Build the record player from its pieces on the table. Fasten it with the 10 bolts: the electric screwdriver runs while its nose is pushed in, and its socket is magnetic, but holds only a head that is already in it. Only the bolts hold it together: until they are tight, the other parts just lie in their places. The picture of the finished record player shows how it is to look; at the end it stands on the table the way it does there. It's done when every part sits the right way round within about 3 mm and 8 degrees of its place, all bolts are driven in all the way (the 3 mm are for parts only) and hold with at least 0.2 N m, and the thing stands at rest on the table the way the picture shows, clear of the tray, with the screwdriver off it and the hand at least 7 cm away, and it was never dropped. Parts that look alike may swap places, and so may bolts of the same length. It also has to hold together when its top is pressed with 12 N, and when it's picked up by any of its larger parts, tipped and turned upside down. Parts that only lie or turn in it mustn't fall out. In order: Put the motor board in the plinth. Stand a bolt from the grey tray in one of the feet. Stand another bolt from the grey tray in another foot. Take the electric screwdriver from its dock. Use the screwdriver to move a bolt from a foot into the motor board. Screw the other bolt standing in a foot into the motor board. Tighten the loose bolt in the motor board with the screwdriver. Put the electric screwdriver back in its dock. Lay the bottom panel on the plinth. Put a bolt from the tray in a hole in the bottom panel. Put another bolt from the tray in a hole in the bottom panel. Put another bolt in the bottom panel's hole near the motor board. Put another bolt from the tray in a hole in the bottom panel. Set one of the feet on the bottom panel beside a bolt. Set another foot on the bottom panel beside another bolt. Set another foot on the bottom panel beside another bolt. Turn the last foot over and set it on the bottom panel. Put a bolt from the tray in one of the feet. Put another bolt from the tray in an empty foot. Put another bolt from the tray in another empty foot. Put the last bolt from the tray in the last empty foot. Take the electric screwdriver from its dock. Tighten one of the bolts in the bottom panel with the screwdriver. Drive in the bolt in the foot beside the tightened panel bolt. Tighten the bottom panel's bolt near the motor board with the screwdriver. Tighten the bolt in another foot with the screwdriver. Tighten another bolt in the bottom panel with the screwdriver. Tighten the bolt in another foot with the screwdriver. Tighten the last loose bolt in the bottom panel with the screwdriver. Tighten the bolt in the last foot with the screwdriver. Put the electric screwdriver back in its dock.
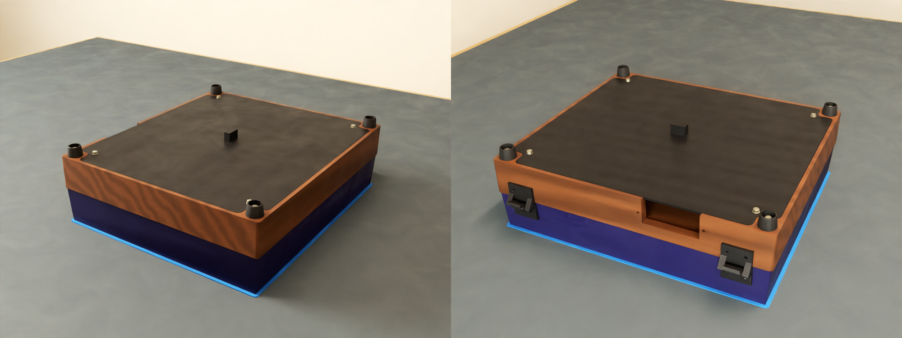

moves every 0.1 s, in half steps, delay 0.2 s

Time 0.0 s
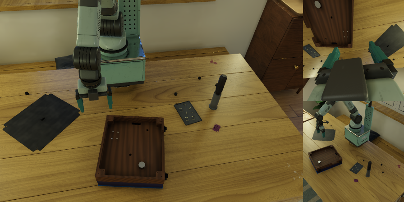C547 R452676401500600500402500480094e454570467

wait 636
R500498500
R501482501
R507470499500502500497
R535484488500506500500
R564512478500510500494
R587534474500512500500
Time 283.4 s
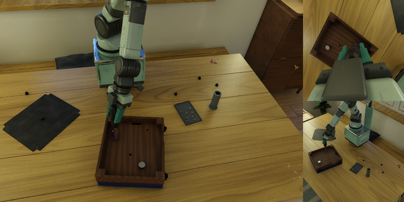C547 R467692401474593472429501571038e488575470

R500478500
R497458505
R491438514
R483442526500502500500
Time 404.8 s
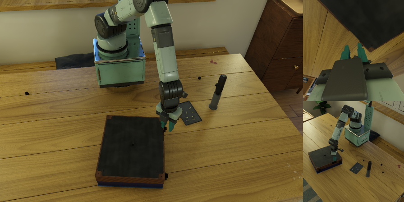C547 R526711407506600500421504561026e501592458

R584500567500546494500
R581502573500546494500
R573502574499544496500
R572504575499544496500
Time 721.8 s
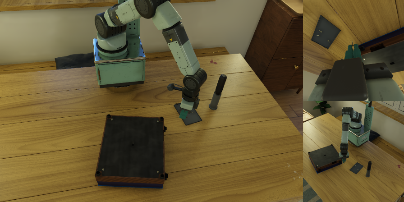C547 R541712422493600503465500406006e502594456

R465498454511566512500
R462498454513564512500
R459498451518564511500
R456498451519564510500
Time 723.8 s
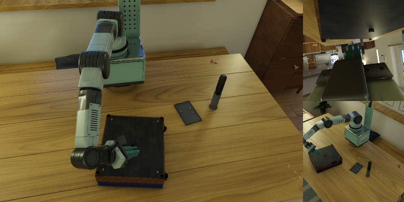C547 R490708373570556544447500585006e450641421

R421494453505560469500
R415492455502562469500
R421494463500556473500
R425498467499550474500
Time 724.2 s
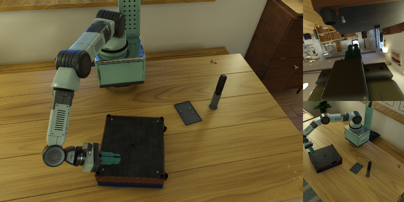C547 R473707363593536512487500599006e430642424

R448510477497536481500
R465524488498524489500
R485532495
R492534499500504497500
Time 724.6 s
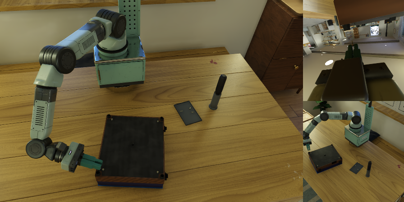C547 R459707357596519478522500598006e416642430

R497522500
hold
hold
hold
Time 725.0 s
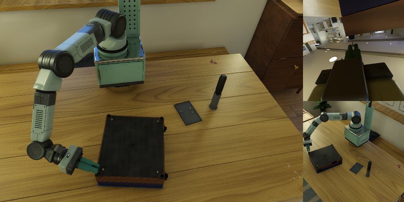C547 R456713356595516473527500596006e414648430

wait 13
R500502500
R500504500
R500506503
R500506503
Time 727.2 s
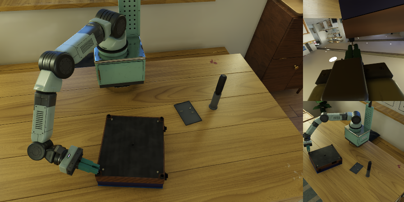C547 R456714357595516473527500596006e414649430

hold
hold
hold
R500502500
R499504499499502501500
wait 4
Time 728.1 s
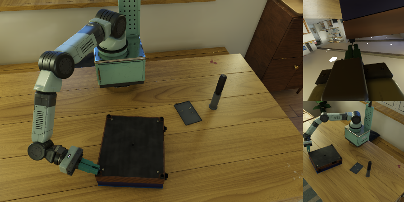C547 R456715357595517473528501596006e413649430

hold
hold
hold
hold
hold
R501500501
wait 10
R500502500
R500504500
R500506500
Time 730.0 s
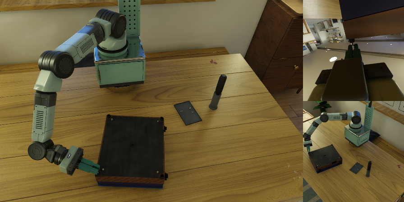C547 R456715357595517473528501596006e413648430

hold
R500504500
R500504500
R500506500
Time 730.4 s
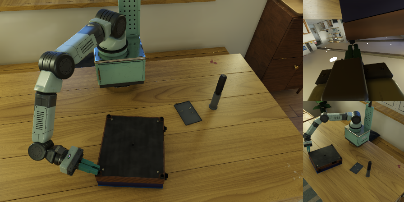C547 R456716357595517473528501596006e414649430

hold
hold
hold
hold
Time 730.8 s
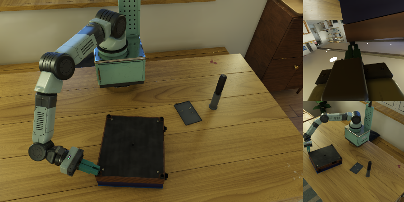C547 R456716357595517473528501596006e414650430

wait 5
R500500500500500500514
R500500500500500500509
hold
hold
hold
hold
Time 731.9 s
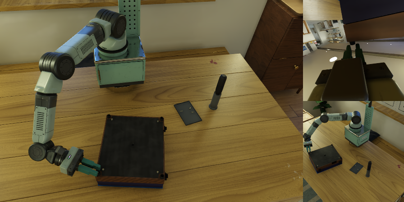C547 R456716357595517473528501596015e414650430

hold
hold
hold
hold
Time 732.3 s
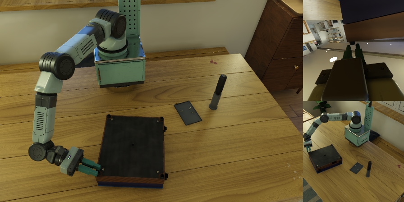C547 R456716357595517473528501596015e414650430

hold
hold
hold
hold
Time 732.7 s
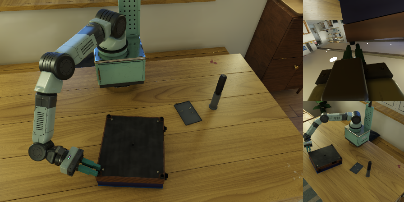C547 R456716357595517473528501596015e414650430

hold
hold
hold
hold
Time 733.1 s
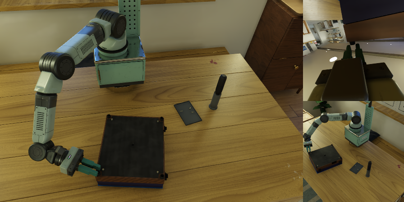C547 R456716357595517473528501596015e414650430

hold
hold
hold
hold
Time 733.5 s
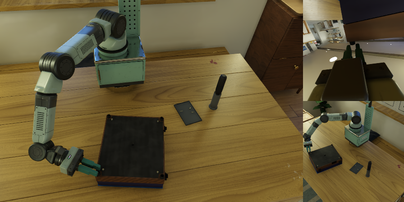C547 R456716357595517473528501596015e414650430

hold
hold
hold
hold
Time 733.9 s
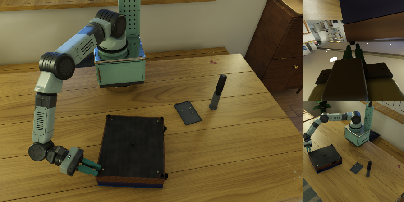C547 R456716357595517473528501596015e414650430

hold
hold
hold
hold
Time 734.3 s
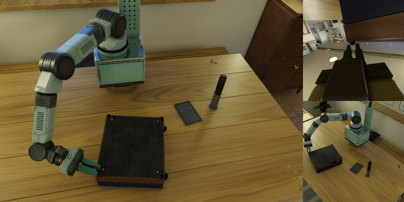C547 R456716357595517473528501596015e414650430

hold
hold
hold
hold
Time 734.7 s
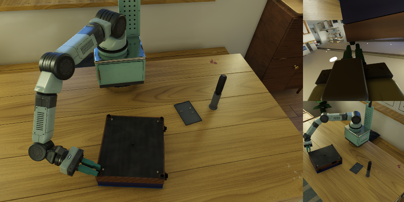C547 R456716357595517473528501596015e414650430

hold
hold
hold
hold
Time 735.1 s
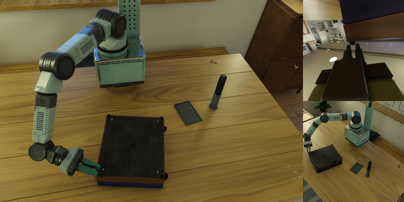C547 R456716357595517473528501596015e414650430

hold
hold
hold
hold
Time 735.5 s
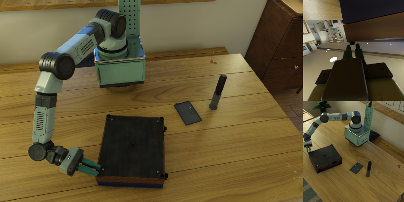C547 R456716357595517473528501596015e414650430

hold
hold
hold
hold
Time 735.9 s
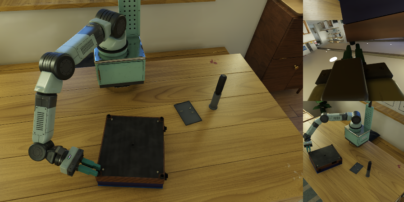C547 R456716357595517473528501596015e414650430

hold
hold
hold
hold
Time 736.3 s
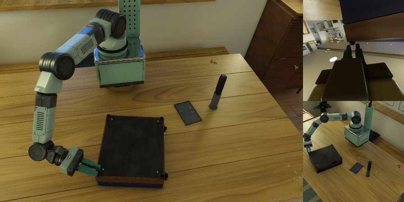C547 R456716357595517473528501596015e414650430

hold
hold
hold
hold
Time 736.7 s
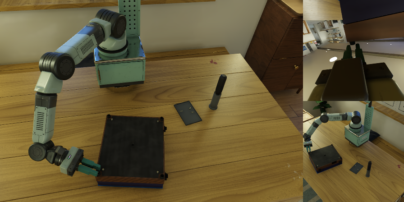C547 R456716357595517473528501596015e414650430

hold
hold
hold
hold
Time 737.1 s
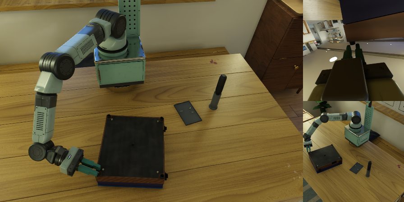C547 R456716357595517473528501596015e414650430

hold
hold
hold
hold
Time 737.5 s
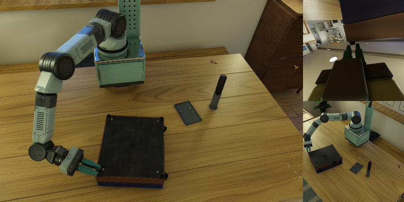C547 R456716357595517473528501596015e414650430

hold
hold
hold
R500494500
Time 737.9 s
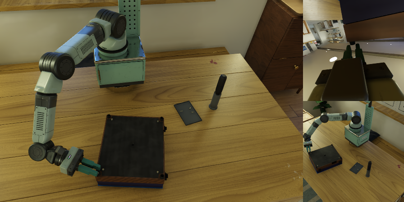C547 R456716357595517473528501596015e414650430

R500478500
R505460503501496501500
R528446510501482507500
R551450519502466511500
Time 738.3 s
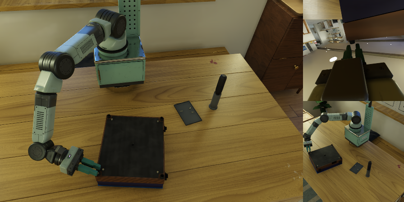C547 R456715357595517473528501596015e413648430

R572470527502452517500
R583494536500442521504
R590506541499438523500
R588508545496436522500
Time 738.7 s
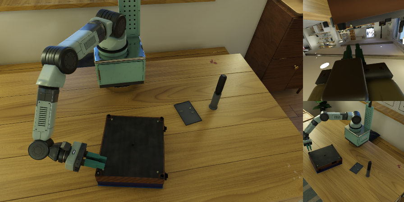C547 R465706360597524493507501600015e421641428

R584508546494438521500
R581506546492438521500
R578506549489438521500
R572504548486438518503
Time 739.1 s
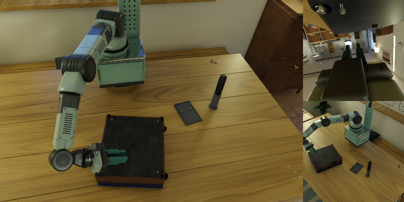C547 R483707369586540533464501593019e439647422

R569506548485438516500
R568506549484438515500
R565506549482438513497
R564504551481438512500
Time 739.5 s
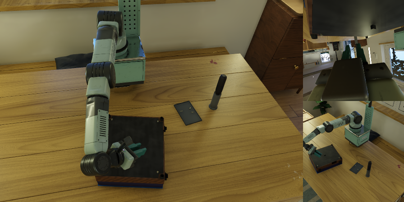C547 R499708378558554561427501568022e459653421

R565506555480436510500
R562502555478436506500
R559502555479438503500
R556500554477438501500
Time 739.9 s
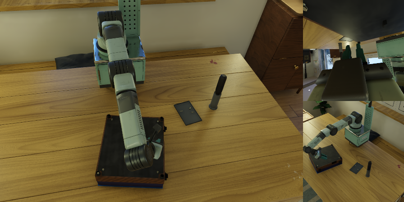C547 R512709389523567571405501530019e478649423

R553502554477438499500
R553502554476438497505
R551502554476438494500
R552500556478438490500
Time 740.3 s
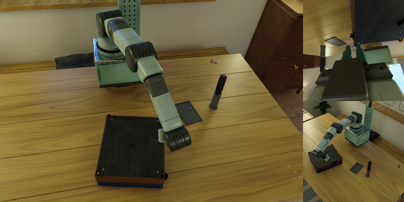C547 R524710400492578562401501486019e495634431

R549500555479438489500
R548502557481438488500
R547502560484438485500
R546502561485440484500
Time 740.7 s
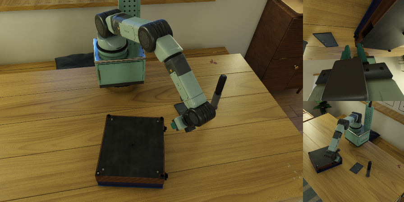C547 R534710411473587541417501445024e507618443

R549500564486438481503
R547500565487436479500
R543500564491436478500
R540500566494438478500
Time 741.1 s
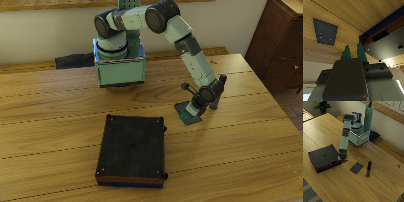C547 R544711424471594518448500414024e512606456

R534502566497440479497
R531506571499440477500
R530514570501440477500
R527522567503444479500
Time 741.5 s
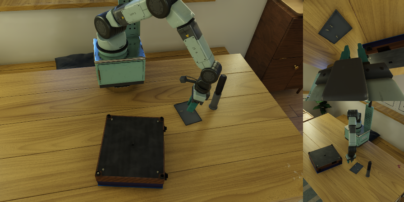C547 R552711437481598502491500400027e512596464

R521534554504456483500
R516544545504466489500
R509552532503478492500
R507554520503486495500
